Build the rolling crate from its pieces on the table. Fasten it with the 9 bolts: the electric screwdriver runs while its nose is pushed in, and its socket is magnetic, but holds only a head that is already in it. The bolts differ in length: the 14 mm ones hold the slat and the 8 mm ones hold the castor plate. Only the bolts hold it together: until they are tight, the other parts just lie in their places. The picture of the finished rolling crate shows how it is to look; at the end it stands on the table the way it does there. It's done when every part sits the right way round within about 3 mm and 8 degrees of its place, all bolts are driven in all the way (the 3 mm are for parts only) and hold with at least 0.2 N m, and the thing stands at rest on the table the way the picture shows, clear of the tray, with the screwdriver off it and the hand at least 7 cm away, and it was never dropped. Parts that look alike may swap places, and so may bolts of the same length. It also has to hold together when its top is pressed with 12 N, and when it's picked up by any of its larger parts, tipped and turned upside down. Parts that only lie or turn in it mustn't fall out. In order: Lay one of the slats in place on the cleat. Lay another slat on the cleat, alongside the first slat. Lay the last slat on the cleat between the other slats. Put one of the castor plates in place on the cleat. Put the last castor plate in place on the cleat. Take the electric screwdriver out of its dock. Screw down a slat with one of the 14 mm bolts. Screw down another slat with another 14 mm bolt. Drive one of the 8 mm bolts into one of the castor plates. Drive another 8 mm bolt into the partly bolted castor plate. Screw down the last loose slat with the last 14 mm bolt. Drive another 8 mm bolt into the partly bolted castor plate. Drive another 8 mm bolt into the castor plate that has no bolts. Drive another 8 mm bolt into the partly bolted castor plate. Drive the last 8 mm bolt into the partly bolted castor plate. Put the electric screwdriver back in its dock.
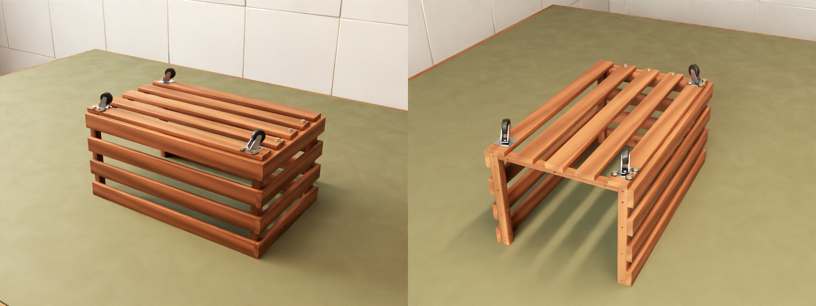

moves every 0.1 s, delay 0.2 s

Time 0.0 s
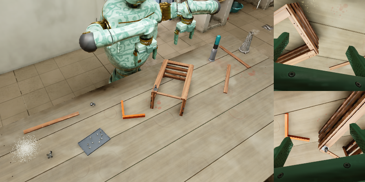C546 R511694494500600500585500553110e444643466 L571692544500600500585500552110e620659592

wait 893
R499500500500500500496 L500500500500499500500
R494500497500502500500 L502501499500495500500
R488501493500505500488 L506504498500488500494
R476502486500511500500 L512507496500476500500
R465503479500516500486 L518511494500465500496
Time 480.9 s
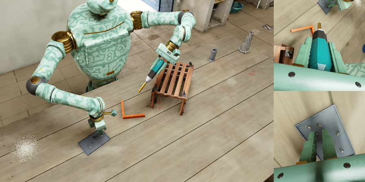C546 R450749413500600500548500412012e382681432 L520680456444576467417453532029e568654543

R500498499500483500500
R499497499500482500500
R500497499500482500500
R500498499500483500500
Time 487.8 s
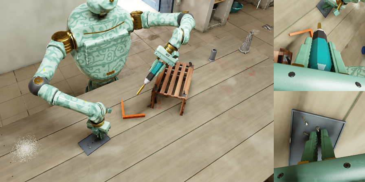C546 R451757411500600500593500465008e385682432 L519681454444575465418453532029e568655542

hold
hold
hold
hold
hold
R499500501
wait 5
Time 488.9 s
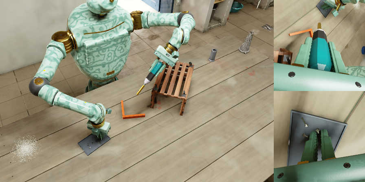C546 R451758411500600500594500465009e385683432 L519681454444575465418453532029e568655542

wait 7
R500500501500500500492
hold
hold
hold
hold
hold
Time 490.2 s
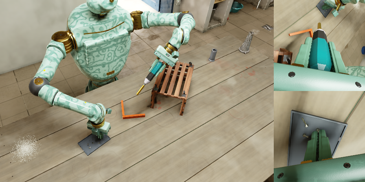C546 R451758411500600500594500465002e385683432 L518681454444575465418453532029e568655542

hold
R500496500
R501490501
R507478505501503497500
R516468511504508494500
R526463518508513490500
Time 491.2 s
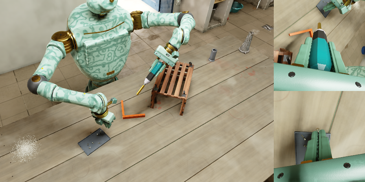C546 R464741419517598511584492446002e384679431 L519681454444575465418453532029e568655542

R539467526517519487500
R535470523517517489500
R529475520514513491500
R521480516511509493500 L497501499
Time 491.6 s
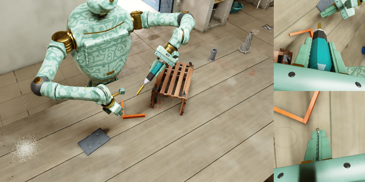C546 R480727430539589525564493423002e387682431 L518681454444575465418453532029e568655542

R513486511507506495500 L494506497
R506493506504503497500 L489513495
R502497503 L484518494
L485517494
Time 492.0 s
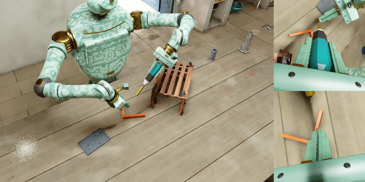C546 R488720436550581531553499415002e390684431 L517683453444575465418453532029e568655541

L489512495
L494506497
hold
hold
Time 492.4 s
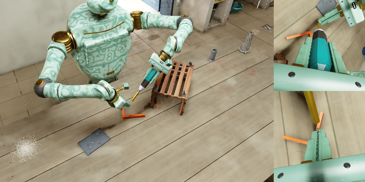C546 R488720436550580532553500415002e390685431 L511690450444575465418453532029e567659538

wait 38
L498499501
L497500501e500497500
L496501501
L497501500
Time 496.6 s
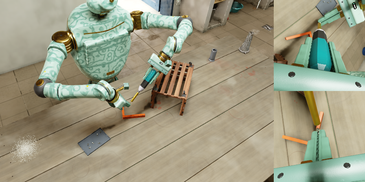C546 R488720436550580532553500415002e390685431 L511690450444575465418453532029e567659537

L498499500
L498500500
hold
L499500500
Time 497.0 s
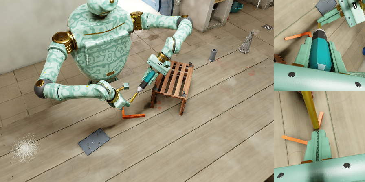C546 R488719436550580532553500415002e390685431 L510691450444575465418453532029e566658537

L499500500
L498500500
L498500500
L498500501
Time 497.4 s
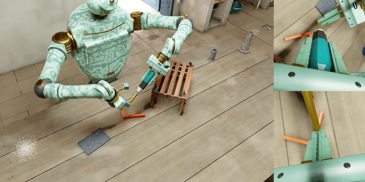C546 R488720436550580532553500415002e390685431 L510692450444575465418453532029e566659536

hold
hold
hold
hold
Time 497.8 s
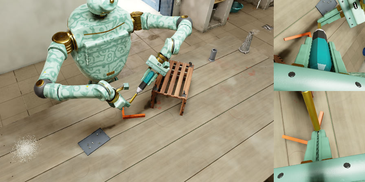C546 R488720436550581532553500415002e390685431 L509692450444575465418453532029e566659536

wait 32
L499500500
L499501501
hold
L500501501
hold
L498501500
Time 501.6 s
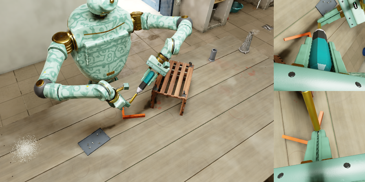C546 R488720436550581532553500415002e390685431 L509692450443574465418453532029e566659537

L496502499
L495503498
L495504498
hold
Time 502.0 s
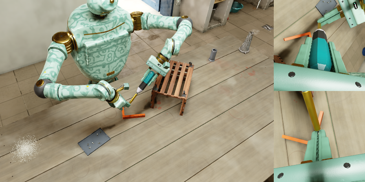C546 R488720436550581531553500415002e390685431 L509693449443575465418453532029e566659536

L496502499
L498501500
L499499501
L500498501
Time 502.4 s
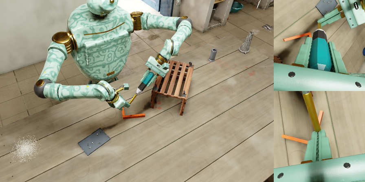C546 R488720436550581531553500415002e390685431 L508693449444575465418453532029e566659535

L499499501
hold
hold
hold
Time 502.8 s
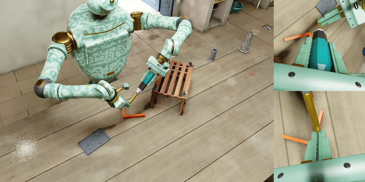C546 R488720436550581531553500415002e390685431 L509693449444575465418453532029e566659536

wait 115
R501498501500501499514
R501498501500501499508
hold
hold
hold
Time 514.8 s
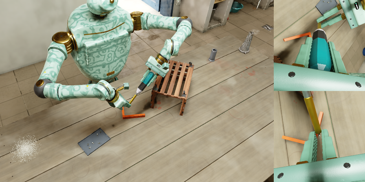C546 R489720436550581531553500415011e390685431 L508693449444575465418453532029e566659536

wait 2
R496498498500499500500 L502495503
R491495495 L505491506
R481500488494494501500 L514484512501500499500
R471509484486485503500 L522477519503500496500
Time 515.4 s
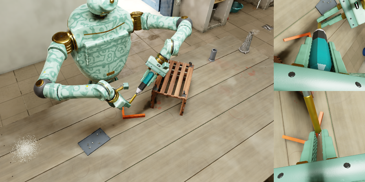C546 R488719436550580532554500416010e390685431 L509693449443574464418453532029e566659536

R466519481481477504500 L529474525504500494500
R464526479478471506500 L533473529505500492500
R463530478478468507500 L535475532505500491500
R462530479479467509505 L535477533506500490500
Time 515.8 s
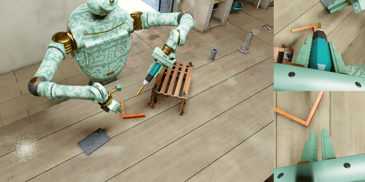C546 R476724428540588525573486433009e384682431 L519684458448580468415457530029e568654542

R461529479481466510500 L537480535506500490500
R462528480483466511497 L540484536506500490500e500482527
R463528480485467512500 L542490536506500490500
R465528481488468512500 L542495535506500491500
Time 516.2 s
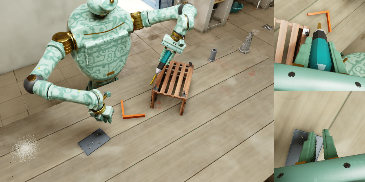C546 R460737419519597512597484480014e380679432 L534675472460589475410467527029e569646553

R473528486492476510500 L541498536506500491500
R484529493495486506500 L541500537506500490500
R493524498497494503500 L541500537506500490500
R498516499 L542501538507500491500
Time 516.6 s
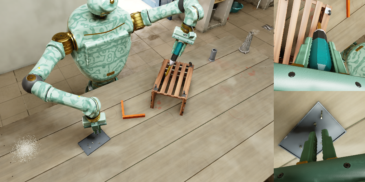C546 R447750413501600502598498521011e378678432 L552674487473595483406478525029e570642564

R500507500 L542501538507500490500
R500502501500500500500 L542500537506500490500
R500500501 L540499537506500490500
L538499536506500491500e500502519
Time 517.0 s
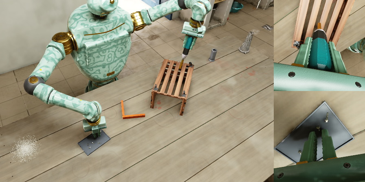C546 R446756412500600500597501524011e379681432 L570675502487599492403489524029e570642574

L531504529505500492500
L522511520504499494500e504511511
L512515511
L505513503501500499500
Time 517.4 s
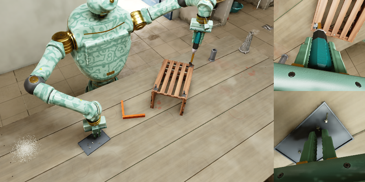C546 R446756412499600500597500524011e380681432 L584676515499600499403499523029e570642583

L501507500
L499501500
hold
hold
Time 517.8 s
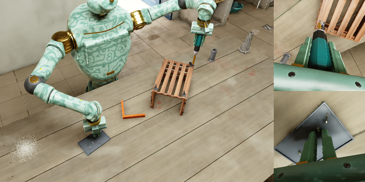C546 R446756412499600500597500524011e380680432 L586681516500600501403500523029e571646584

hold
hold
hold
hold
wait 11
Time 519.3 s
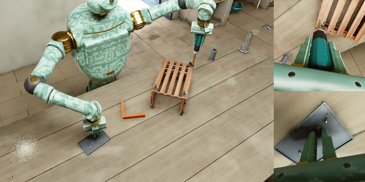C546 R446756412500600500597500524011e380680432 L586681516500600501403500523029e571646584

hold
hold
hold
hold
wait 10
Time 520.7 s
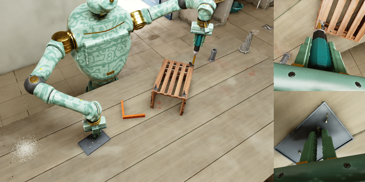C546 R446756412500600500597500524011e380680432 L586681517500600501403500523029e571646584

hold
hold
hold
hold
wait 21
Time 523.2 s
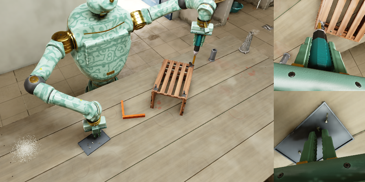C546 R446756412500600500597500524011e380680432 L586681517500600501403500523029e571646584

hold
hold
hold
hold
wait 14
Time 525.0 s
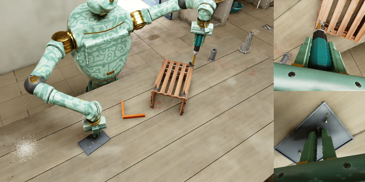C546 R446756412500600500597500524011e380680432 L586681517500600501403500523029e571646584

hold
hold
hold
hold
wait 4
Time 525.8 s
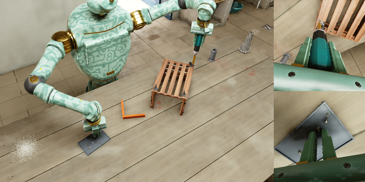C546 R446756412500600500597500524011e380680432 L586681517500600501403500523029e571646584

hold
hold
hold
hold
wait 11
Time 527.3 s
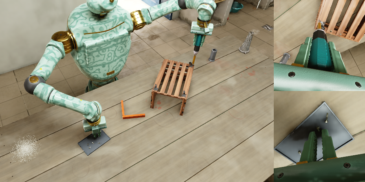C546 R446756412500600500597500524011e380680432 L586681517500600501403500523029e571646584

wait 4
R500499500500500500503
R500501500
R500505500500500500495 L499500500
R500507500 L499502500
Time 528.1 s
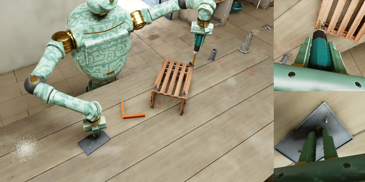C546 R447756412499600500597501524014e380680432 L586681517500600501403500523029e571646584

R500506500500501500500 L499503500
L500503501
R500501501 L500503501
L499503500
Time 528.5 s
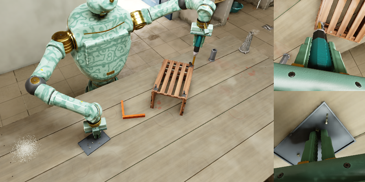C546 R447758412499600500597501523008e381682432 L586682516500600501403500523029e571647584

L499504500
L499504500
L499503500
R499500500 L499501500
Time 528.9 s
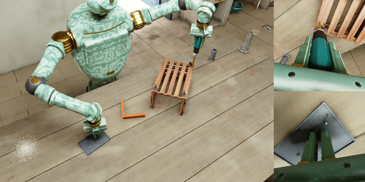C546 R447758412499600500597501523008e381682432 L586684516500600501403500523029e572648585

L499501501
L499501501
L500501500
hold
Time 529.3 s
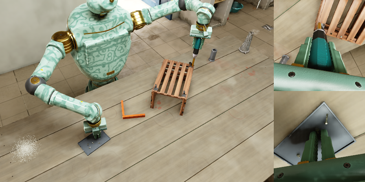C546 R447758412499600500597501523009e381682432 L586686516500600501403500523029e572649585

hold
hold
hold
hold
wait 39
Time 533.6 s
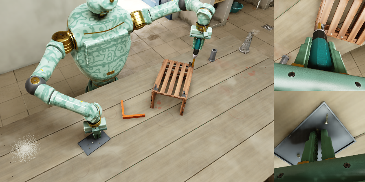C546 R447758412499600500597500523009e381682432 L586686516500600501403500523029e572649585

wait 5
R500500501 L499498501
L498499501
L499501500
R500501501500500500492 L500503500
L500504500
L500505500
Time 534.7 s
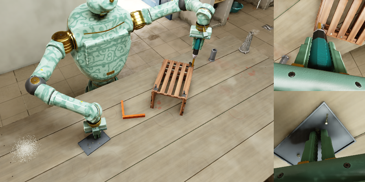C546 R447758412499600500597501523008e381682432 L586687516500600501403500523029e572649585

L500505500
hold
L500503501
R500499500
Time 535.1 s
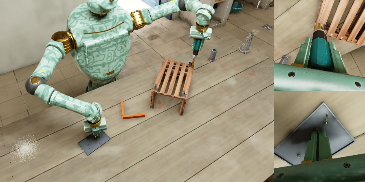C546 R447758412500600500597500523002e381682432 L586687516501600501403500523029e572650585

R500493500
R503484502501502499500
R510474506502508496500
R518469511505516494500 L500504500
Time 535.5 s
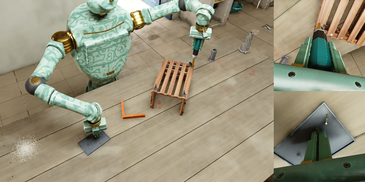C546 R447758412499600500597501523002e381681432 L586687516500600501403500523029e572650585

R529469517509524491500
R536471522512529489500
R538471524514532489500 L500503501
R539470524516533490500
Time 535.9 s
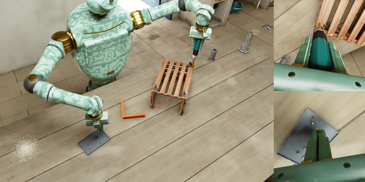C546 R454746416509599506600491501002e380679432 L586688516501600501403500523029e572650585

R540470523518532491500
R540471522519530491500 L500504501
R537472521519528492500
R533474519519526494500
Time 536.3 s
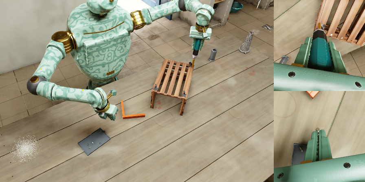C546 R470733426529594519587483453002e384681432 L586688516501600501403500523029e572650585

R529477516517521496500
R522482513513516497500
R514489509509510498500 L499504500
R508494506506506498500
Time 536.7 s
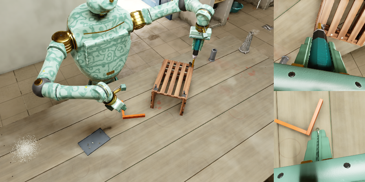C546 R485723434545584529562494421002e389684431 L586688516501600501403500523029e572650585

hold
L500504501
hold
hold
